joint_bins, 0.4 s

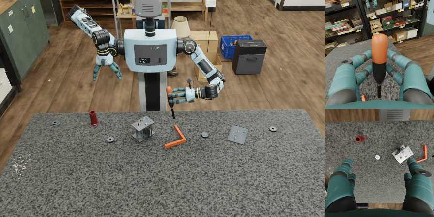R joints -10 142 31 110 -37 84 127, 389 -223 381, 0 0 -100, 0 100 0, 112, tips 19 -66 131, 19 66 131, -19 66 131, -19 -66 131. L joints 17 42 -10 109 120 -80 14, 413 114 261, -9 -98 -20, -97 13 -22, 24, tips 19 20 130, 19 -21 130, -19 -21 131, -19 20 130. Torso joints 662. Base. Camera 1596 50 1146, -77 1 -63, 2 100 0

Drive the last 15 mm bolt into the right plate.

128 128 128 128 128 128 128 255 128 128 128 128 128 128 128 128 128 128 128 128 54 149 200 147 120 119 75 22 128 128 128 128 128 128 128 128 128 128 128 128 128 128 128 128
